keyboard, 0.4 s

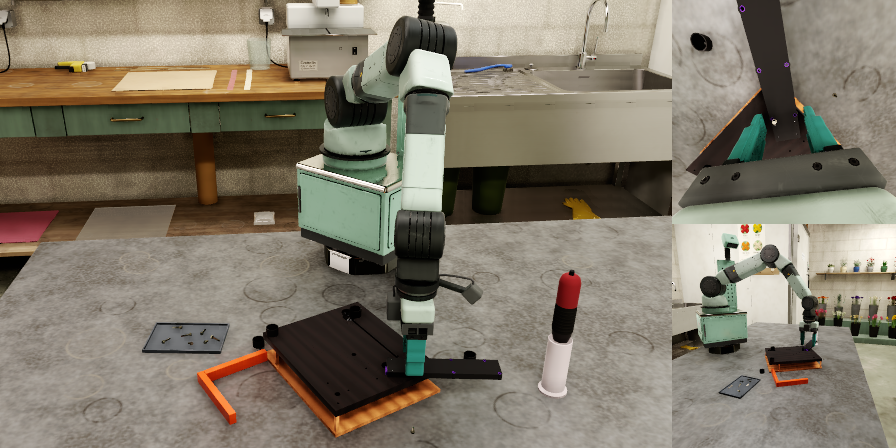R 127 633 893, 0 100 1, -3 1 -100, 54. Camera 712, 0 40 92, 100 0 0

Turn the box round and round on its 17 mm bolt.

> f2 z3
